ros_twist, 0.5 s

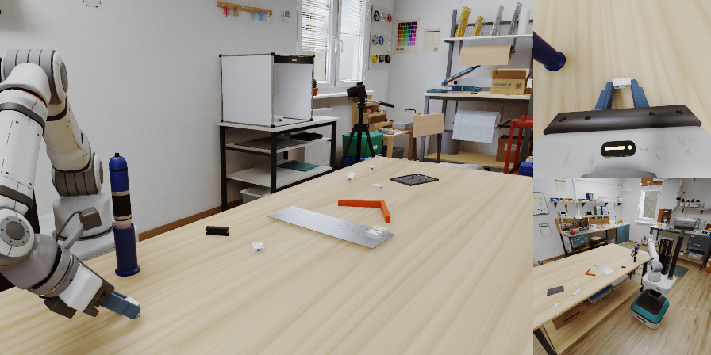R -187 -507 781, 70 -13 -71, -18 -98 0, 31. Base. Camera -544 -1025 1147, 80 54 -25, 56 -83 0

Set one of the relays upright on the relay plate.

twist: {linear: {x: 0.003, y: 0.000, z: 0.030}, angular: {x: 0.03, y: -0.01, z: -0.02}}
gripper: {position: 0.024}
cmd_vel: {linear: {x: 0.000, y: 0.000}, angular: {z: 0.000}}
